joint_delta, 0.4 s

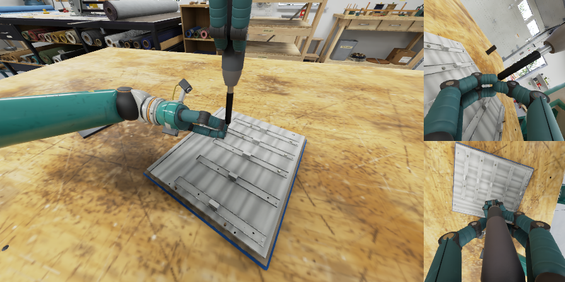R joints 111 30 -85 89 -73 81 82, 410 52 244, -4 2 -100, -100 3 4, 21, tips 0 -19 143, 12 21 146, -12 18 146. L joints 31 40 -40 83 -41 59 -141, 403 45 95, -5 -100 -6, -64 -2 77, 0, tips 0 6 128, 12 -4 130, -12 -4 130. Torso joints 480. Base. Head 15 45. Camera 187 21 277, 68 18 -71, 26 -97 0

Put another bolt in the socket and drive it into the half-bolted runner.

R508504507499509509499485t500522490i500477490m500484494 Lt500498499i500501499m500501499 B500500500 E499500
